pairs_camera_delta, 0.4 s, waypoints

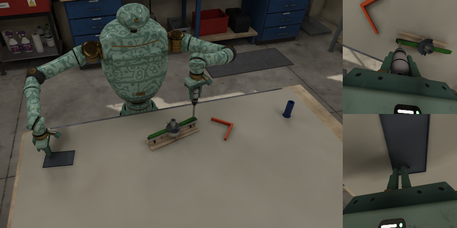R -631 199 1475, 0 75 66, 19 65 -73, 9. L 124 -94 1506, 0 75 66, -87 33 -37, 36. Base. Camera 1159, 0 -75 -66

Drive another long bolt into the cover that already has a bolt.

R: position x=+0 y=+0 z=+0 grip=+1 | L: position x=+1 y=-1 z=-3 grip=-10
